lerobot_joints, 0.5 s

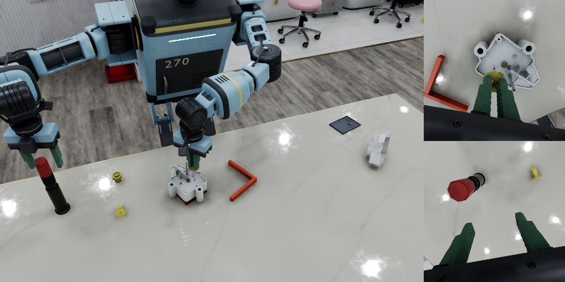R joints 104 73 -66 88 87 -105 31, 475 -519 268, 0 0 -100, 29 96 0, 62. L joints 112 -8 -99 66 -88 82 26, 491 -111 139, -1 0 -100, -74 -67 1, 10. Torso joints 433. Camera 1219 -309 910, -70 25 -67, 34 94 0
{"right_j1.pos": 104.3, "right_j2.pos": 73.0, "right_j3.pos": -66.1, "right_j4.pos": 88.1, "right_j5.pos": 86.8, "right_j6.pos": -105.0, "right_j7.pos": 30.7, "right_grip.pos": 57, "left_j1.pos": 111.6, "left_j2.pos": -8.4, "left_j3.pos": -98.6, "left_j4.pos": 65.8, "left_j5.pos": -88.0, "left_j6.pos": 81.9, "left_j7.pos": 26.1, "left_grip.pos": 9, "t1.pos": 433.1}

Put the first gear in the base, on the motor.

{"right_j1.pos": 104.3, "right_j2.pos": 73.0, "right_j3.pos": -66.1, "right_j4.pos": 88.1, "right_j5.pos": 86.8, "right_j6.pos": -105.0, "right_j7.pos": 30.7, "right_grip.pos": 57, "left_j1.pos": 111.3, "left_j2.pos": -8.1, "left_j3.pos": -99.3, "left_j4.pos": 67.0, "left_j5.pos": -88.9, "left_j6.pos": 81.2, "left_j7.pos": 27.7, "left_grip.pos": 0, "t1.pos": 433.1}
